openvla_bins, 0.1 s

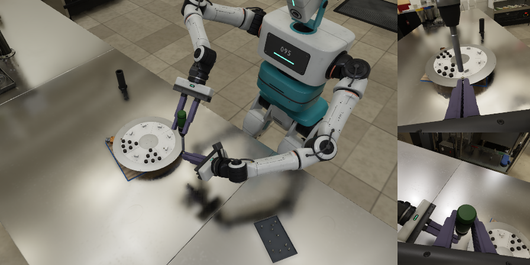R -65 -14 993, -34 93 12, -89 -36 29, 30. L -49 93 1124, -68 -14 72, 64 -58 50, 2. Base. Camera 1025, 1 -65 -76

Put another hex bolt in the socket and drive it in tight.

128 129 128 128 128 128 1 128 128 128 128 128 128 0 128 128 128
